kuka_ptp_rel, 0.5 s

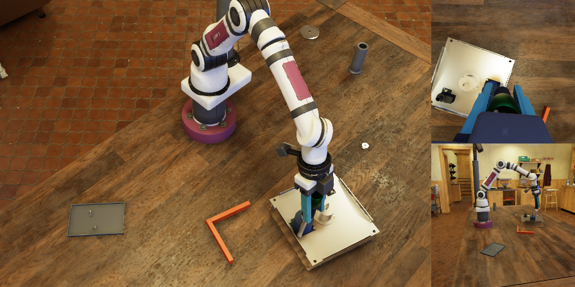R joints 16 29 89 -11 56 -29, 474 -124 953, 24 -2 -97, -7 -100 0, 34. Camera 673 -657 1880, -42 44 -79, 70 71 2

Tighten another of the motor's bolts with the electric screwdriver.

PTP_REL {A1 0.00, A2 0.14, A3 0.12, A4 0.11, A5 -0.31, A6 0.08}
GRIP(24.1)
